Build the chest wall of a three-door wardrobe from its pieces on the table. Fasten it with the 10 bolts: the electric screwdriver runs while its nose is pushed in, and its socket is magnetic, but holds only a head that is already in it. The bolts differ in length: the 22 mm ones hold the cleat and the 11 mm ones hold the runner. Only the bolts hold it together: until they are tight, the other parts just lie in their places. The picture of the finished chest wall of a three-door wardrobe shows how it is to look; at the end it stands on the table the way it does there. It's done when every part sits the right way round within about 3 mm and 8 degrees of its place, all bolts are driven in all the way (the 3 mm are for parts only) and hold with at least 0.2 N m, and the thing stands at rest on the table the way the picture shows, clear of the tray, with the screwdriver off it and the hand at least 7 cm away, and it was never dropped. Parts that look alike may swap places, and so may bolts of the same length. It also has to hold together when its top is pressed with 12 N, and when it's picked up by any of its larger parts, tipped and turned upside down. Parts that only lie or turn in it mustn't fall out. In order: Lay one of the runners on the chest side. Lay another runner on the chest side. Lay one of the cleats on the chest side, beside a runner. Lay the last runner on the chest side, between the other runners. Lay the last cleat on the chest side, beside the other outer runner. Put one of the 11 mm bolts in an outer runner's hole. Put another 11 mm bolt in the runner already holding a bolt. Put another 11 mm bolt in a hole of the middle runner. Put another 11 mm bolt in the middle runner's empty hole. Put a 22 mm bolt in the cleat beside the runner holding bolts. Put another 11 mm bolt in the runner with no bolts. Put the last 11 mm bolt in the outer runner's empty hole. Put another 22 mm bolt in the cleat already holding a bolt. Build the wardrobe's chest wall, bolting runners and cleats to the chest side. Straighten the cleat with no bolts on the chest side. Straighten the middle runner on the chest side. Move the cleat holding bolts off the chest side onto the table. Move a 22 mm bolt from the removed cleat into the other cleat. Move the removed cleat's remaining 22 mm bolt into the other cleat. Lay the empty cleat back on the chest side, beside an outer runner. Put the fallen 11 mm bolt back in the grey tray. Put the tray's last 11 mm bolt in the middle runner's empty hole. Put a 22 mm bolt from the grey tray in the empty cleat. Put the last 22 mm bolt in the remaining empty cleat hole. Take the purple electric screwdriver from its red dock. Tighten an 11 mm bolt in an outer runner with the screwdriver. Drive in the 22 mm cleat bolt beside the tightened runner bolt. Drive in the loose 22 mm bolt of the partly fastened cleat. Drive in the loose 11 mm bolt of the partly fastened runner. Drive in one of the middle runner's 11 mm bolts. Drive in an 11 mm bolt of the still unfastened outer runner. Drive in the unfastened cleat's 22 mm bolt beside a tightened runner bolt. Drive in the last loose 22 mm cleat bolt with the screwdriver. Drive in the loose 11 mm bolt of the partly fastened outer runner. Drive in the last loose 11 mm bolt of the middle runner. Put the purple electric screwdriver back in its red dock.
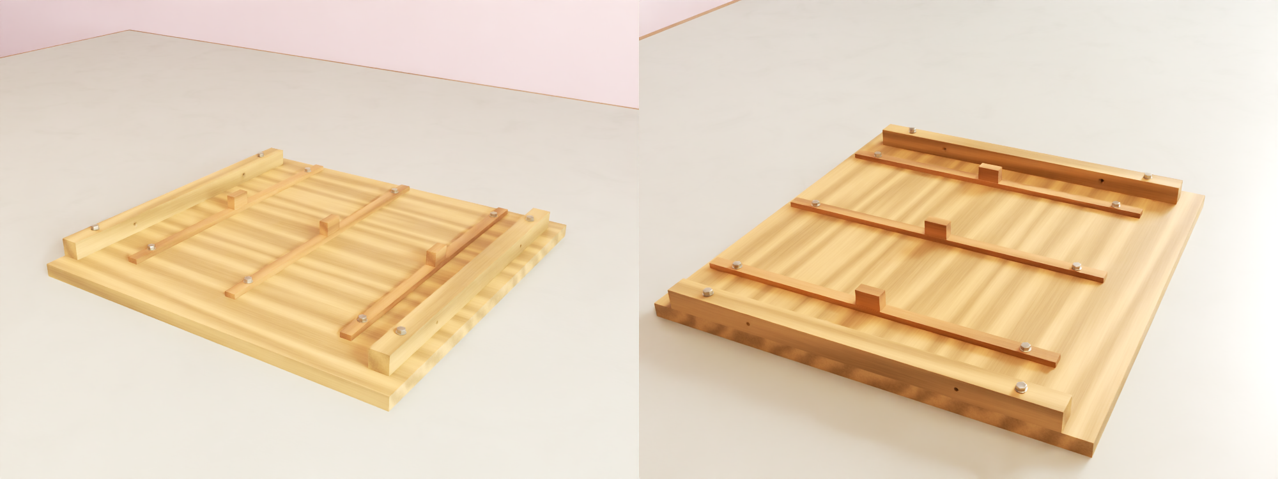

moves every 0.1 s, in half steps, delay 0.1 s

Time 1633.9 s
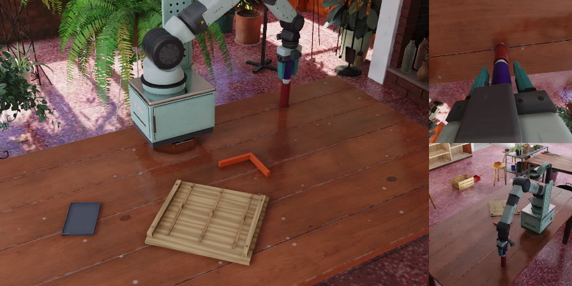C532 R578730745500600499416500446055e526622705

R498438498
R498422500
R496416500
R498422500
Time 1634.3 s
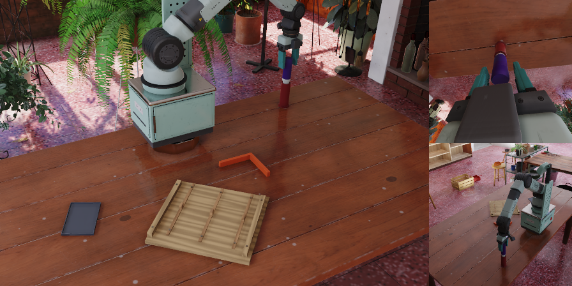C532 R577717745501600499416500446055e523616703

R500434498
R500456500
R498474500
hold
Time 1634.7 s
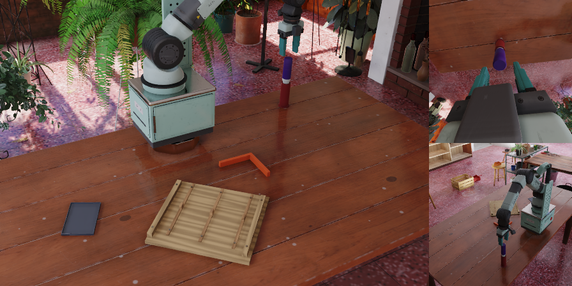C532 R577705745501600499416500446055e519610701

R500496500
hold
hold
hold
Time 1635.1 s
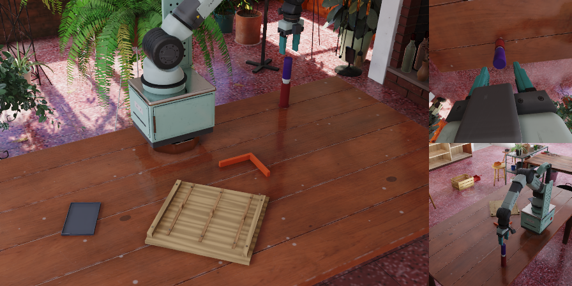C532 R577704745500600499416500446055e518609700

hold
hold
hold
hold
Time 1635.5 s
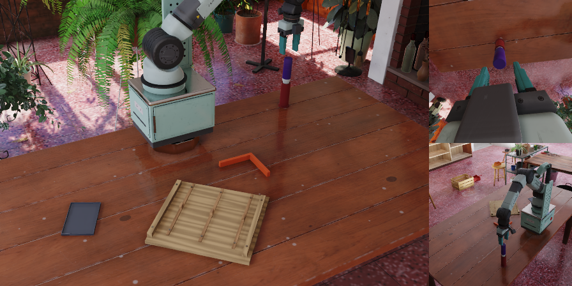C532 R577704745500600499416500446055e518609700

done
